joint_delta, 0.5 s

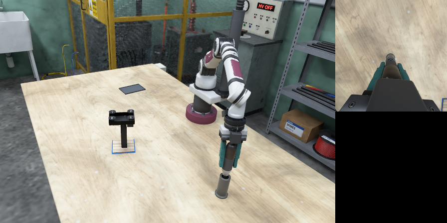R joints -59 49 62 -20 72 -20, 279 477 150, 7 13 -99, 86 -51 0, 36. Camera 830 913 728, -48 -72 -50, -85 52 6

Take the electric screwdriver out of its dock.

R511449411438675426464
